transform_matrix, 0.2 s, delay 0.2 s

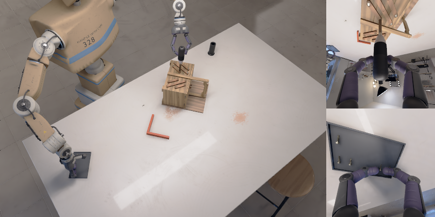R 347 -592 773, 5 -6 -100, 69 -72 8, 8, tips 0 -12 130, 0 12 130. L 535 171 1083, 39 -50 -77, 77 64 -1, 28, tips 0 22 145, 0 -23 146. Base. Camera 996 -780 2135, -28 47 -84, 85 52 0
right matrix: 0.726 0.686 0.049 0.347 0.687 -0.724 -0.058 -0.592 -0.004 0.076 -0.997 0.773; gripper: 0.008; thumb: 0.000 -0.012 0.130; index: 0.000 0.012 0.130
left matrix: -0.499 0.771 0.395 0.535 0.590 0.636 -0.497 0.171 -0.635 -0.015 -0.773 1.083; gripper: 0.028; thumb: 0.000 0.022 0.145; index: 0.000 -0.023 0.146
base: 0.000 0.000 0.000

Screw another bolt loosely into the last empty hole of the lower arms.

right gripper: 0.007; index: 0.000 0.011 0.131
left matrix: -0.501 0.771 0.393 0.535 0.591 0.636 -0.496 0.173 -0.632 -0.017 -0.775 1.077; gripper: 0.013; thumb: 0.000 -0.005 0.133; index: 0.000 0.018 0.123
